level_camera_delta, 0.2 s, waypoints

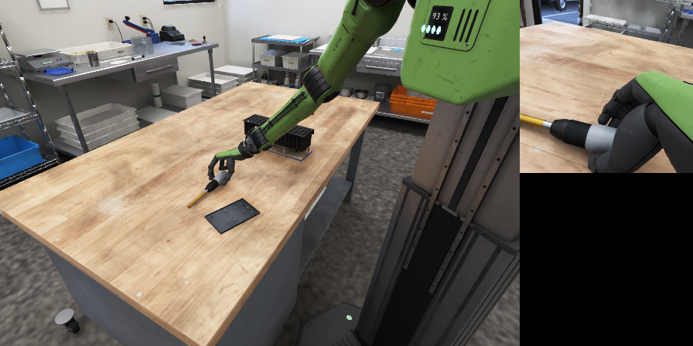R -154 585 874, -34 88 -33, -86 -14 49, 37, tips 15 20 125, 23 73 126, 7 71 126, -10 43 56. Base. Camera 606, 0 54 84, 100 0 0

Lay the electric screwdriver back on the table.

R500500499500500500506t500498500i500503500m500505500r500497506 B500500500
